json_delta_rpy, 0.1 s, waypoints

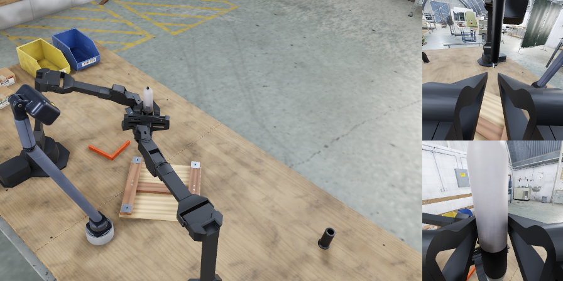R 290 51 441, 71 71 0, 71 -71 0, 32. L 283 49 265, -44 -87 -23, -89 45 1, 14. Camera -453 -778 1339, 59 43 -69, 66 -74 10

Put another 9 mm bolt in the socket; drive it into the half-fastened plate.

{"right": {"position": {"x": -0.5, "y": 0.4, "z": -0.2}, "rotation": {"roll": 0.3, "pitch": -0.2, "yaw": -0.2}, "grip": 0.32}, "left": {"position": {"x": 0.2, "y": 2.8, "z": 0.0}}}
